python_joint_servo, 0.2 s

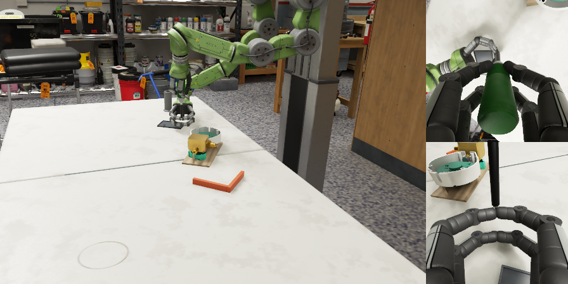R joints 14 -20 55 28 98 -89 3, 479 -56 806, 32 87 -39, 94 -34 0, 0, tips 17 -6 131, 18 6 131, -18 5 129, -18 -6 130. L joints -16 -3 66 44 73 -136 -59, 496 -11 955, -11 -33 -94, 65 69 -32, 12, tips 19 15 145, 18 -13 146, -18 -4 144, -18 6 146. Torso joints 762. Base. Camera 950 1489 1355, -35 -86 -37, -93 36 3
right.servo_j([0.237, -0.341, 0.963, 0.483, 1.710, -1.545, 0.052])
right.gripper.move(0.000)
right.move_thumb(0.017, -0.006, 0.131)
right.move_index(0.018, 0.006, 0.131)
right.move_middle(-0.018, 0.005, 0.129)
right.move_ring(-0.018, -0.006, 0.130)
left.servo_j([-0.274, -0.058, 1.160, 0.767, 1.270, -2.377, -1.027])
left.gripper.move(0.012)
left.move_thumb(0.019, 0.015, 0.145)
left.move_index(0.018, -0.013, 0.146)
left.move_middle(-0.018, -0.004, 0.144)
left.move_ring(-0.018, 0.006, 0.146)
torso.move(0.762)
base.move(0.000, 0.000, 0.000)

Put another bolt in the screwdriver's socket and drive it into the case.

right.servo_j([0.236, -0.343, 0.965, 0.484, 1.709, -1.546, 0.054])
right.move_thumb(0.019, 0.004, 0.123)
right.move_index(0.019, -0.012, 0.117)
right.move_middle(-0.018, -0.010, 0.119)
right.move_ring(-0.018, 0.010, 0.119)
left.servo_j([-0.277, -0.054, 1.120, 0.822, 1.284, -2.399, -1.237])
left.gripper.move(0.000)
left.move_thumb(0.017, -0.001, 0.137)
left.move_index(0.031, 0.012, 0.133)
left.move_middle(-0.018, 0.018, 0.131)
left.move_ring(-0.018, -0.020, 0.130)
